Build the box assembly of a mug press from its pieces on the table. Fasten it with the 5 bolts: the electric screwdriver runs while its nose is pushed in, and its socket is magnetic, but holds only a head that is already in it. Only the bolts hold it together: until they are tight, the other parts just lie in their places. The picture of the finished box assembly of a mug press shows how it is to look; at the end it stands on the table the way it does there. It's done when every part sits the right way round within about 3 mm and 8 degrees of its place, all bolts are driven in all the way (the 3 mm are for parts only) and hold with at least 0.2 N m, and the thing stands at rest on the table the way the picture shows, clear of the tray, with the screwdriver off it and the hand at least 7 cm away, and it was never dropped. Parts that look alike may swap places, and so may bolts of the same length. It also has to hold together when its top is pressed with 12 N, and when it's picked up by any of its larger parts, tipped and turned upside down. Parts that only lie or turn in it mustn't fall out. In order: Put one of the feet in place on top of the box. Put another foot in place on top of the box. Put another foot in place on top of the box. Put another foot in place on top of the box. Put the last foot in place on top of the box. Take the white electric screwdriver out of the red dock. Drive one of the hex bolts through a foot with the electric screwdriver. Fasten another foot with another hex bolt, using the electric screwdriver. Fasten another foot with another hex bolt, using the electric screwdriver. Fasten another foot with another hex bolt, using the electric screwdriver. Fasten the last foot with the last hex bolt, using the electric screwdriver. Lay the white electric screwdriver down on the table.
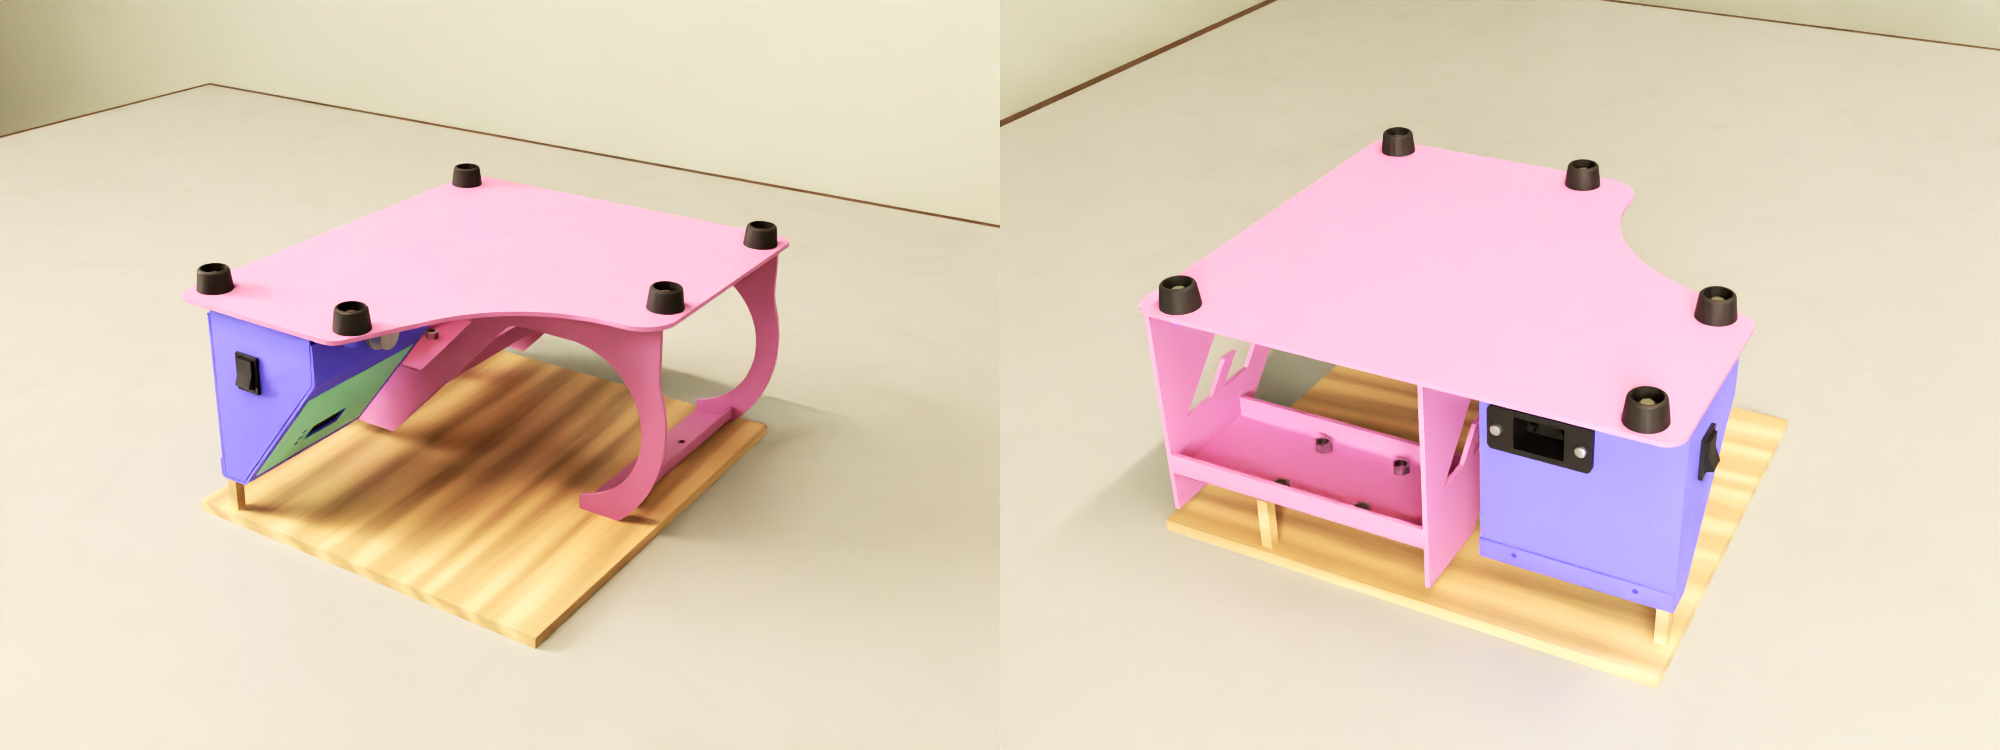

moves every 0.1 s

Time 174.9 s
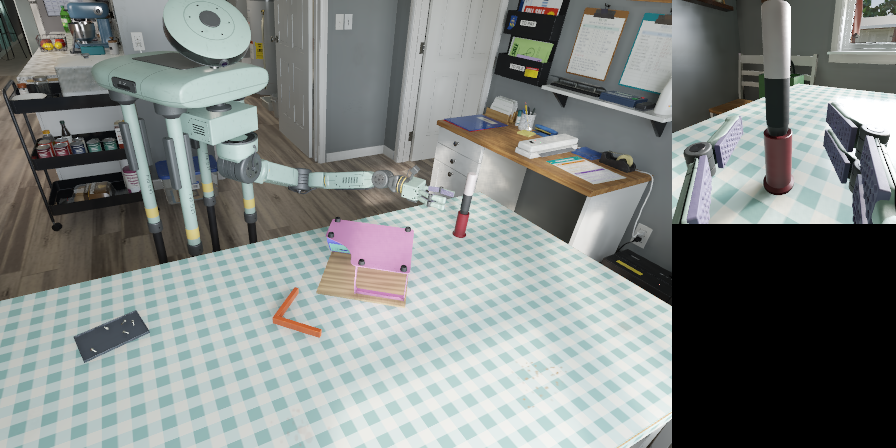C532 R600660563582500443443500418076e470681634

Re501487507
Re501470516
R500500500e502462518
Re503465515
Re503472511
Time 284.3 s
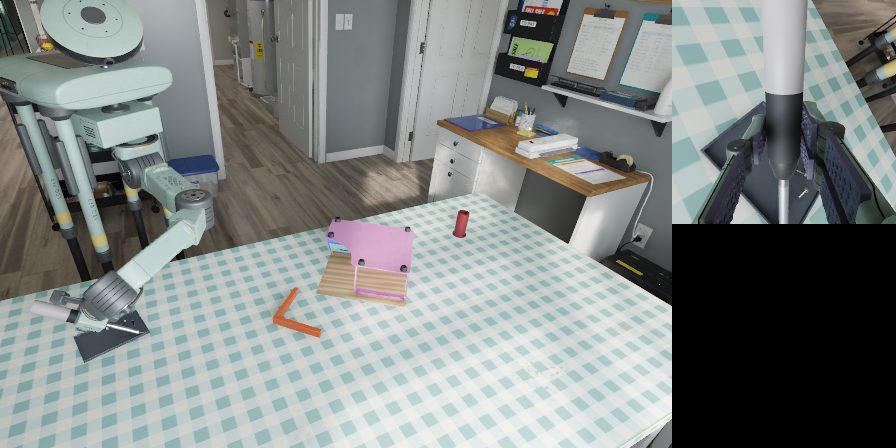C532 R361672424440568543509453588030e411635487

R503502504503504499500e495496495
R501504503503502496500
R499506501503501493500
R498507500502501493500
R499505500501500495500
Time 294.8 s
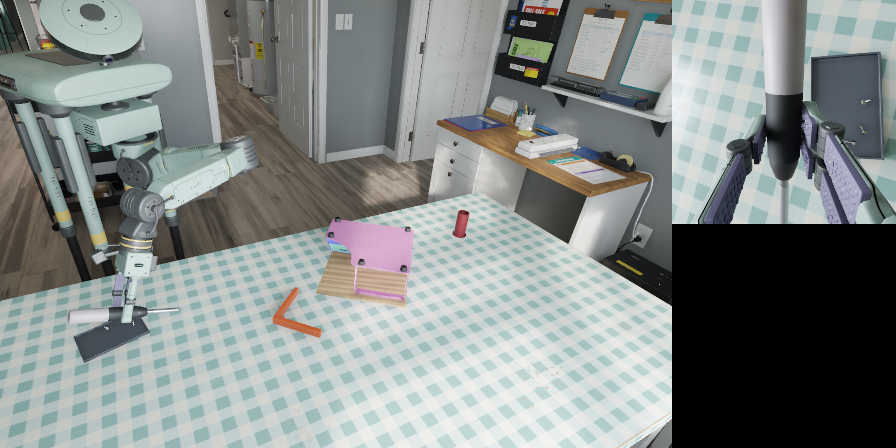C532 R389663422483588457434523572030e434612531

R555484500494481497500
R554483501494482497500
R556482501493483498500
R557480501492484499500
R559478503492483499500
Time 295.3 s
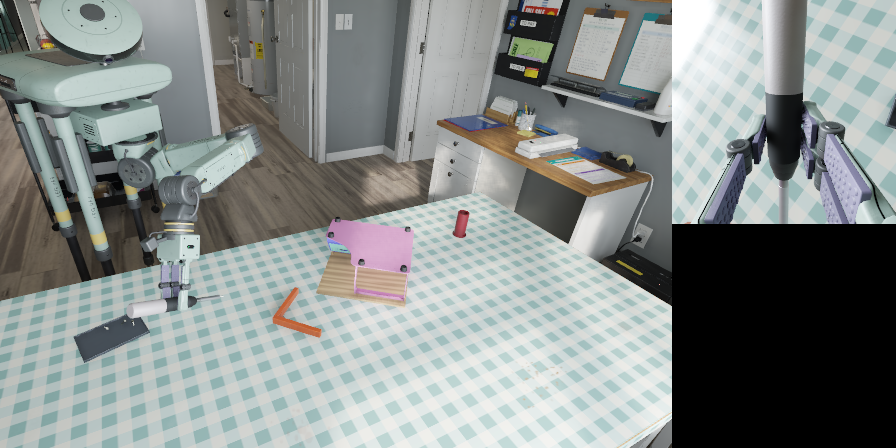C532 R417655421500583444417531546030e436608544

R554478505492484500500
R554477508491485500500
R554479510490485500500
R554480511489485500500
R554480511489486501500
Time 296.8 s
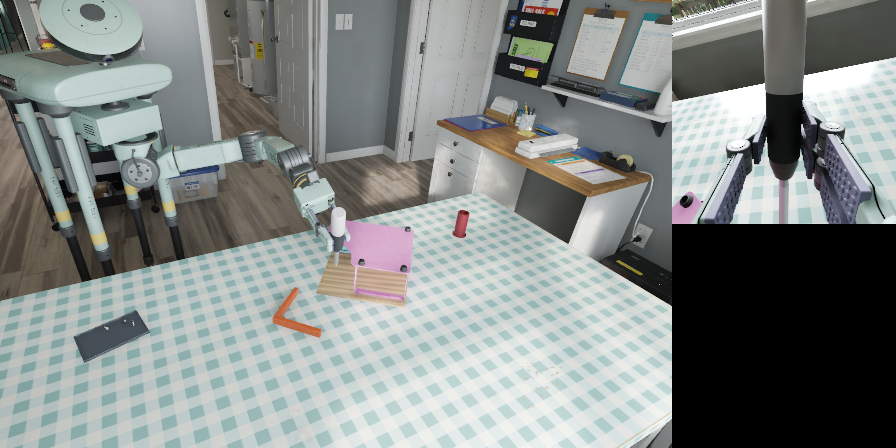C532 R507623443545536419411520459030e438621570

R553491525484493499500
R553493527484493499500
R551496528484494498500
R548496526485495498500
R545497524486496498500
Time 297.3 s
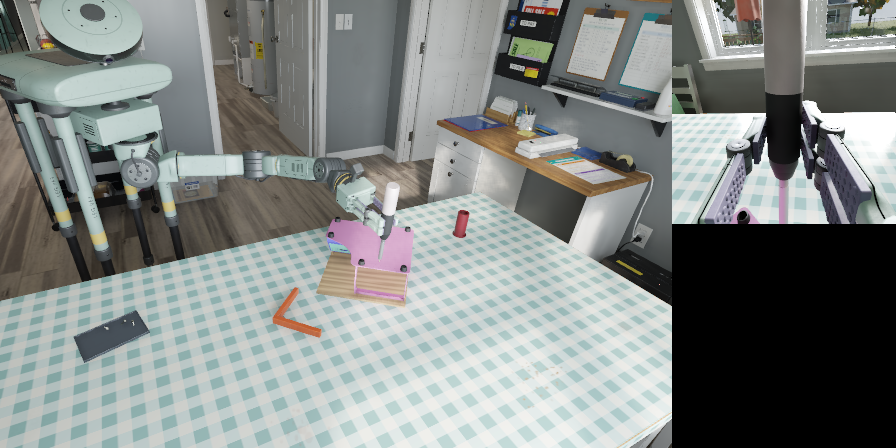C532 R535620456554512417416507446030e439636568

R537498520488497498500
R531500517490497498500
R523499511492498499500
R515499507495499499500
R506498503498499499500
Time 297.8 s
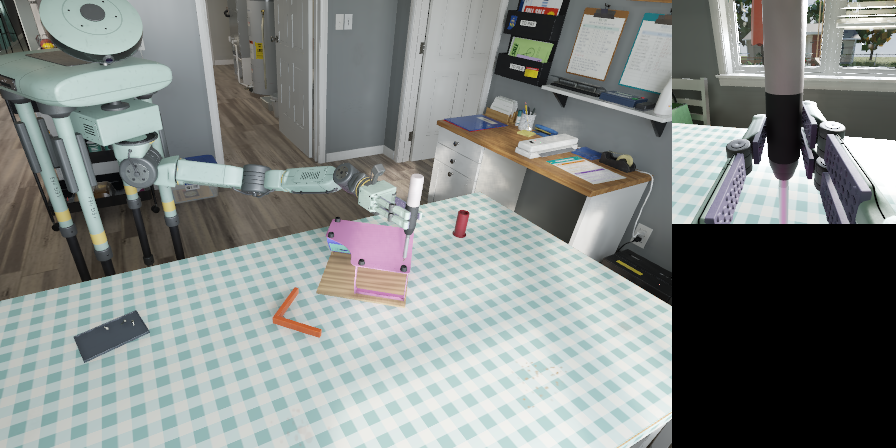C532 R548621462557500418418500443030e440646559

hold
R499498499
hold
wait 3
R500499500
hold
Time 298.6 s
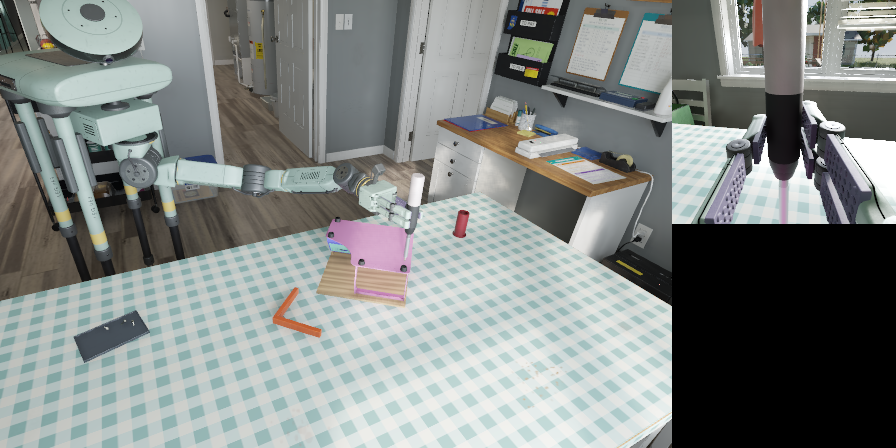C532 R548620462557499418418500443030e440646558

hold
hold
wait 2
R500502500
R500507499
R499510499
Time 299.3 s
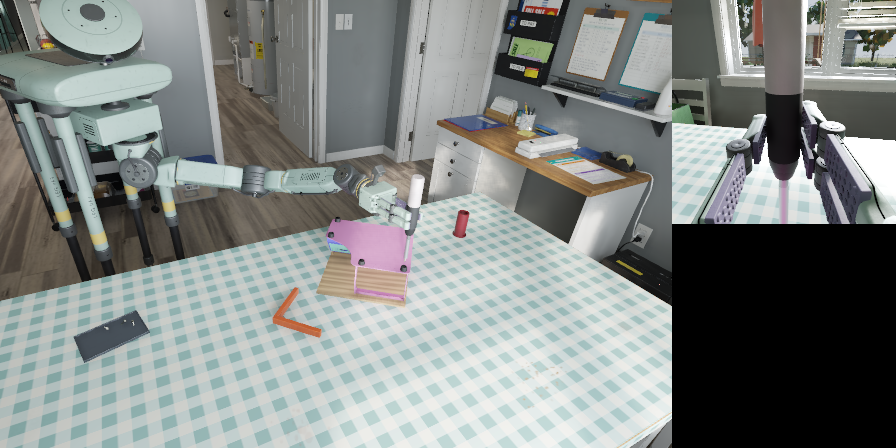C532 R549622462557499418418500443030e439646558

R499511499
R499509500
R499507500
R500504500
R500501499
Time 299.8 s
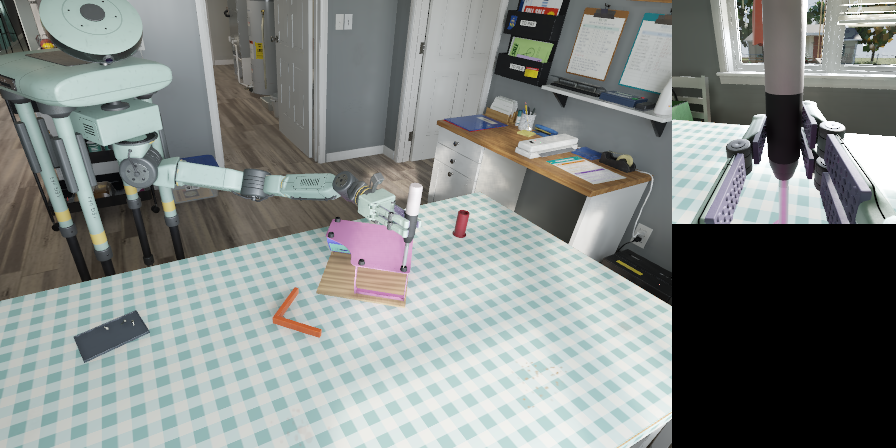C532 R548626462557499418418500443030e439650558

hold
R500501500
R501501501499500500500
R501501502
R499501502
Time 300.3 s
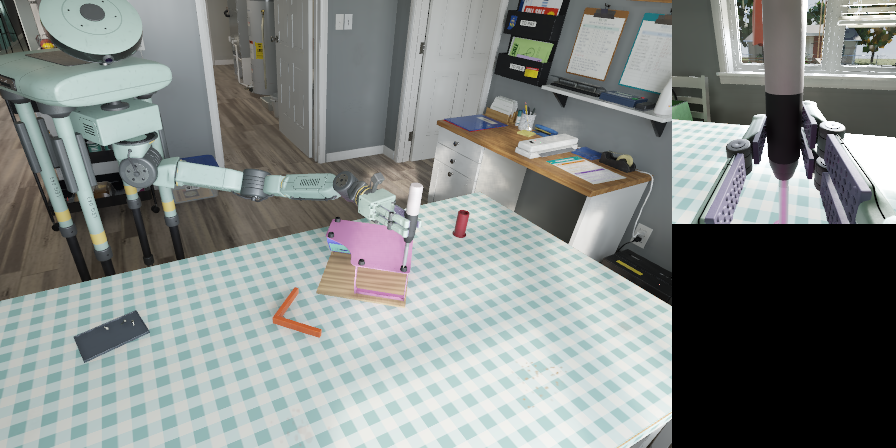C532 R548626462557499418418500443030e439650558

R498501501
R498502500
R499502499
R500503499
R501505499
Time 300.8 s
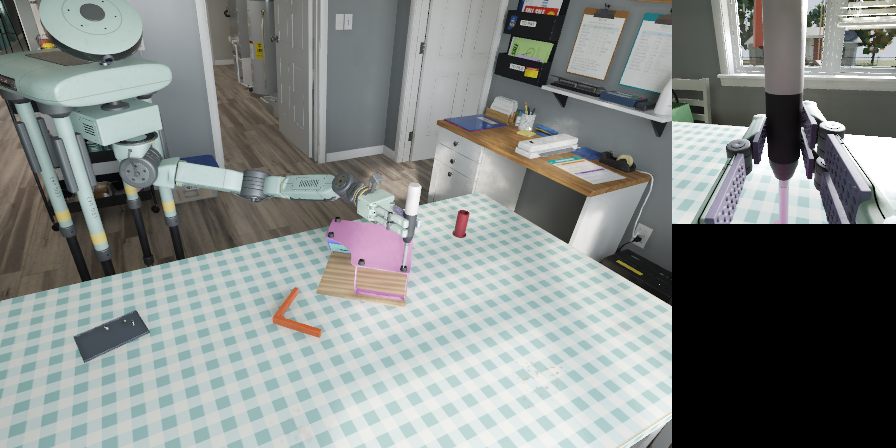C532 R548626462557498418418501443030e439651559

hold
R500504499
hold
hold
R501504501
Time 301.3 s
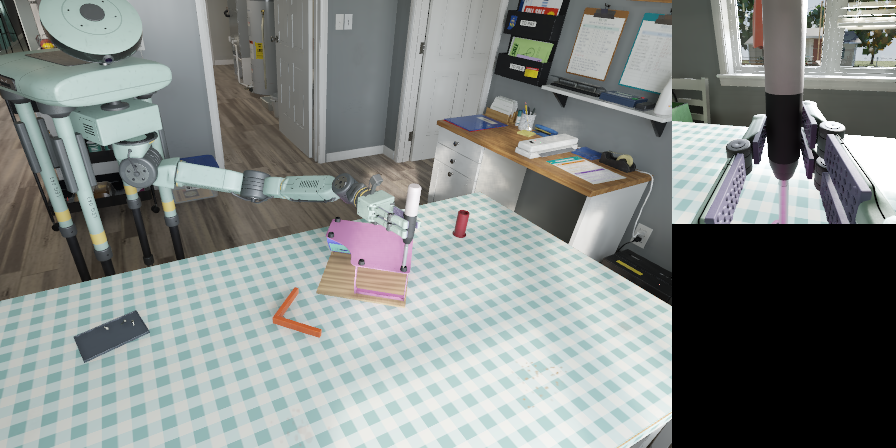C532 R548627462557498418418500443030e439651559

hold
R501504501
R500504500
hold
R500505499
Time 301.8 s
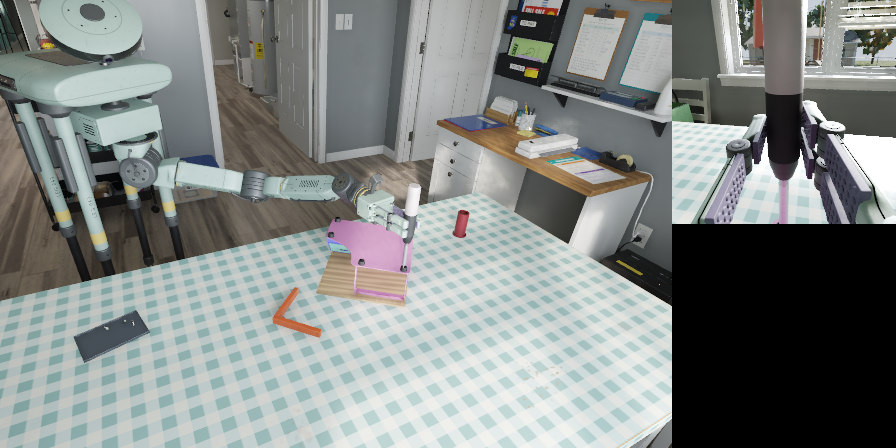C532 R548627462557497418418500443030e439652559

R501505499
R502504499
hold
R502505501
R501505502
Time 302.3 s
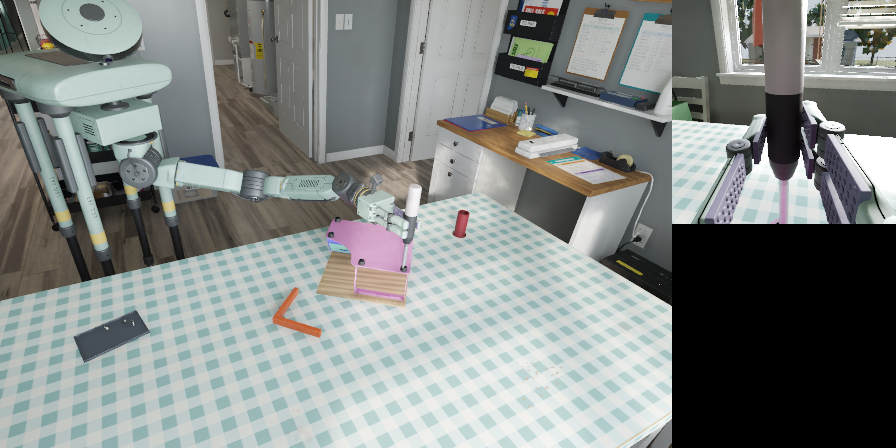C532 R548627462557498418418500443030e439651559

hold
R500505500
R499504499
R499505498
R500505497
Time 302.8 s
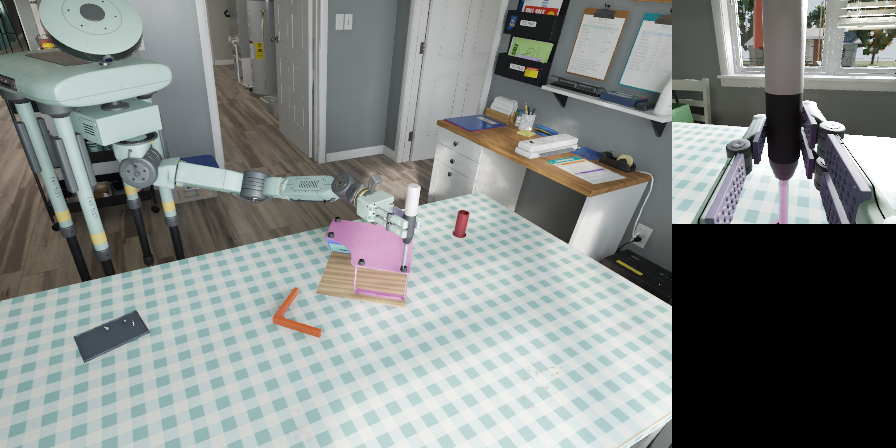C532 R547627462557497418418501443030e439652559

R501505499
R502505500
R502505501
hold
hold
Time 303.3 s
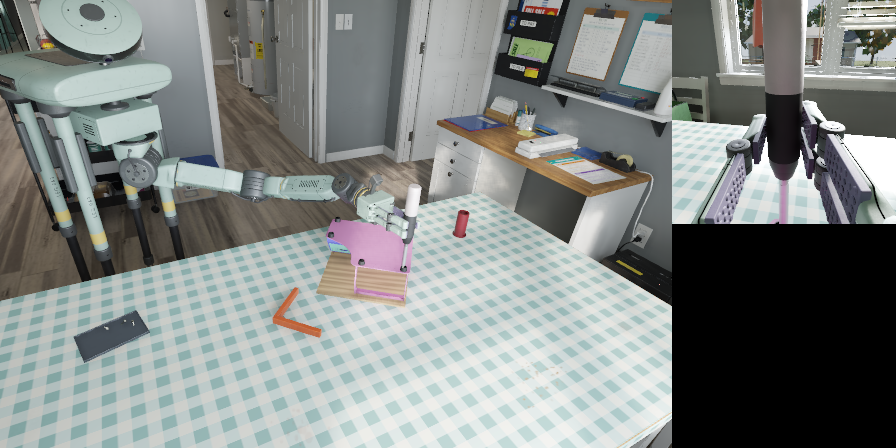C532 R548627462557498418418500443030e439651559

hold
hold
hold
hold
hold
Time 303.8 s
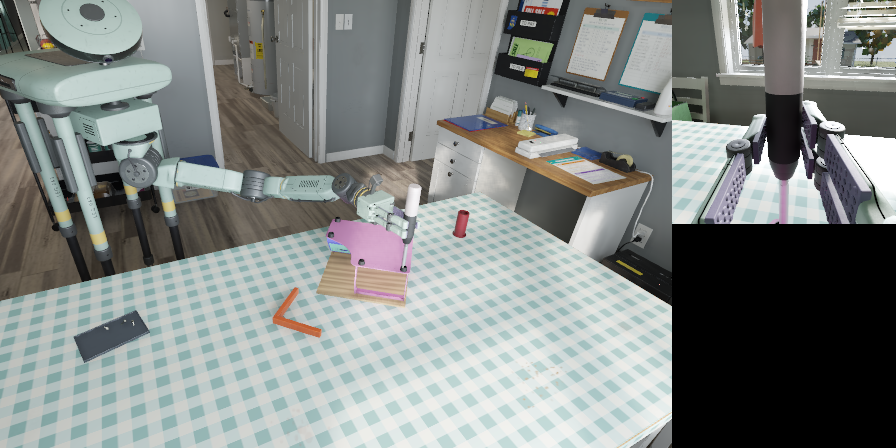C532 R548627462557498418418499443030e439651559

hold
hold
hold
hold
hold
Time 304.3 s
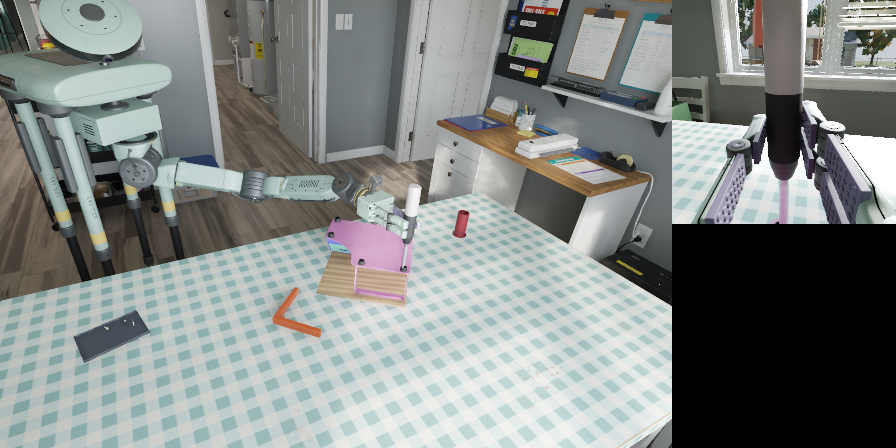C532 R548627462557498418418499443030e439651559

hold
hold
hold
hold
hold
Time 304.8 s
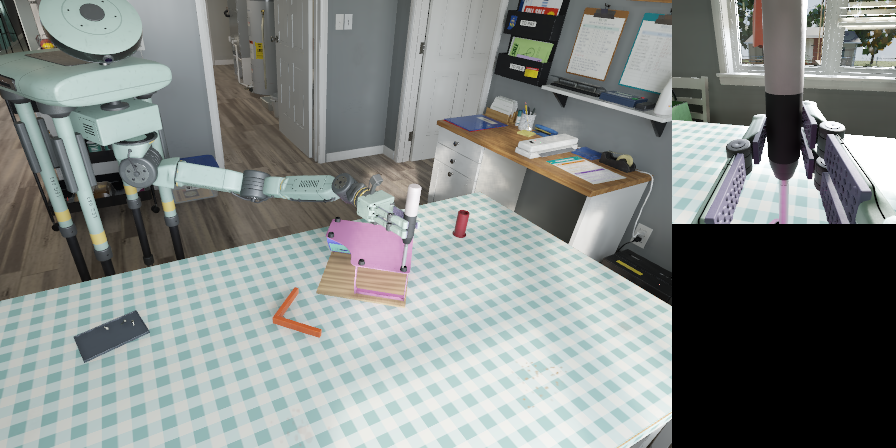C532 R548627462557498418418499443030e439651559

hold
hold
hold
hold
hold
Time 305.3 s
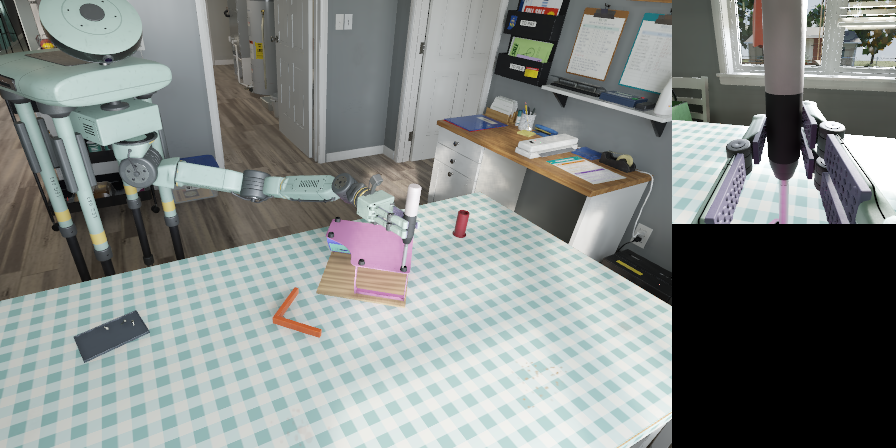C532 R548627462557498418418499443030e439651559

hold
hold
hold
hold
hold
